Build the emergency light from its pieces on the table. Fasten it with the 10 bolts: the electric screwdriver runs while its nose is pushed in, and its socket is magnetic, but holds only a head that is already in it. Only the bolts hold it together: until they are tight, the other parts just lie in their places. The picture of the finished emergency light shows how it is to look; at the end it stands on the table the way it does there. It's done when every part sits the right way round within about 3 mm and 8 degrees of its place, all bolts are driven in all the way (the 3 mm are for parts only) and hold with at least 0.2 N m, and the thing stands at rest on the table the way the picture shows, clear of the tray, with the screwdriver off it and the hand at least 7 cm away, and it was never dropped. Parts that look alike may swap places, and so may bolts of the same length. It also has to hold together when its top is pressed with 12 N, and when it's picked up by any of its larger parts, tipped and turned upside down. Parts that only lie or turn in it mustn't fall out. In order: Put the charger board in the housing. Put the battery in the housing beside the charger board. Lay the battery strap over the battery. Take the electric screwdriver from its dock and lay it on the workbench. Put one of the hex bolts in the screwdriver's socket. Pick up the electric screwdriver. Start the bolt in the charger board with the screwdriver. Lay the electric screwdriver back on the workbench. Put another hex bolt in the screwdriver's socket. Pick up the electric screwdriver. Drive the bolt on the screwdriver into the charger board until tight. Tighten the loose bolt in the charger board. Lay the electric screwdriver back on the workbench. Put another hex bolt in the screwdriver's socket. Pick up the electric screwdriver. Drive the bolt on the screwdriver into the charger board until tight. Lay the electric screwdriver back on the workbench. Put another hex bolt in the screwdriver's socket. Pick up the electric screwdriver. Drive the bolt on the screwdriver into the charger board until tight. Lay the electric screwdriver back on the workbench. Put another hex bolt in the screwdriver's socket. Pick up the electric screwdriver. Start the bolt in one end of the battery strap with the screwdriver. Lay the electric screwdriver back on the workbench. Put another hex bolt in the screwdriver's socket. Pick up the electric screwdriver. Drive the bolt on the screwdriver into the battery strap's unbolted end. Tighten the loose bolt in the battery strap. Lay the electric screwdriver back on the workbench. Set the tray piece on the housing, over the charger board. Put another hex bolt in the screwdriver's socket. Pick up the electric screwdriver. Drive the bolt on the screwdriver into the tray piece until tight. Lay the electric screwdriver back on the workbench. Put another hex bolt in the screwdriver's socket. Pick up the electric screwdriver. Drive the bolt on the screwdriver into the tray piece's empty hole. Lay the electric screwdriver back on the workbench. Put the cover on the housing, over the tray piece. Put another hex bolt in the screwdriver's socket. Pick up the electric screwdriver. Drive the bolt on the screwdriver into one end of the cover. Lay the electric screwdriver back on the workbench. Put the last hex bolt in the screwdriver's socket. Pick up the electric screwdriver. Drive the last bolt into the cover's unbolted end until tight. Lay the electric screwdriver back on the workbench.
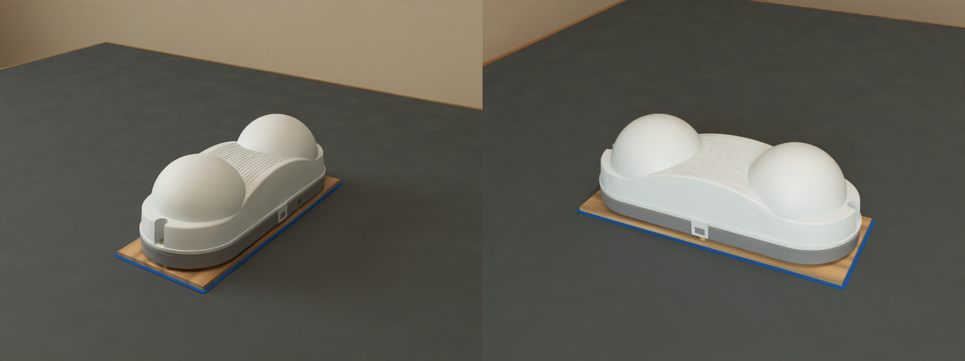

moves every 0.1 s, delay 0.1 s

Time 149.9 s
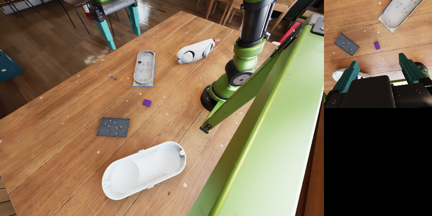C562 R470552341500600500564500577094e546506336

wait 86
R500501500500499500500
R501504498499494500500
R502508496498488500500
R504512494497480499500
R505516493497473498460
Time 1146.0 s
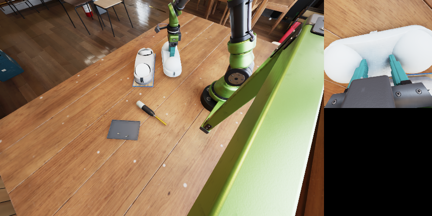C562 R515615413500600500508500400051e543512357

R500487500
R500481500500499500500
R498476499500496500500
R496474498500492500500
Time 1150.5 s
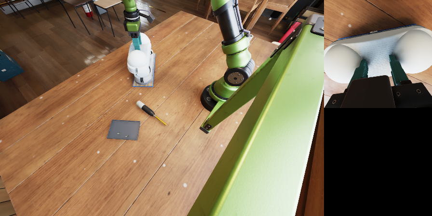C562 R467595399500600500502500600051e533520362

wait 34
R502501500
R505503500
R508505500
R509507500
R507510500
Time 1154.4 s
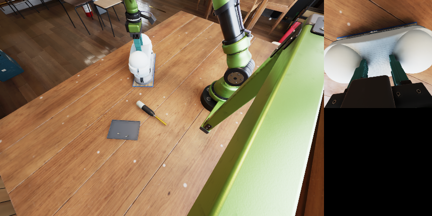C562 R469596399500600500502500600051e534519362

R504512500
R502513501
R501514501
R500511500
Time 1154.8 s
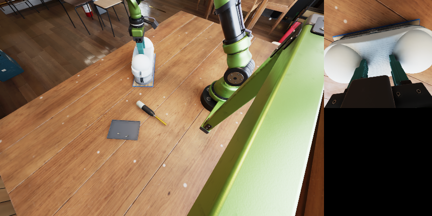C562 R471601399500600500502500600051e535519363

R500507500
R500503500
R500501500
hold
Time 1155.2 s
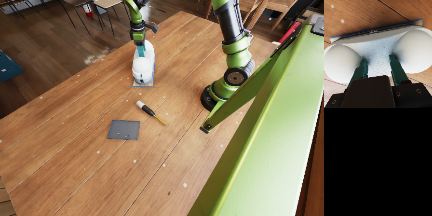C562 R471605399500600500502500600051e534520363

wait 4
R500500500
R499500500
R498500500
hold
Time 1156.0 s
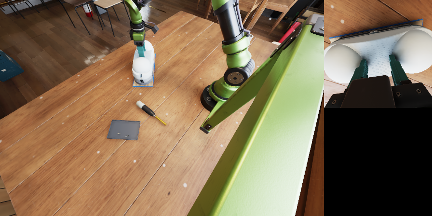C562 R471605399500600500502500600051e534520364

R500501500
R502501500
R503500499
R503500499
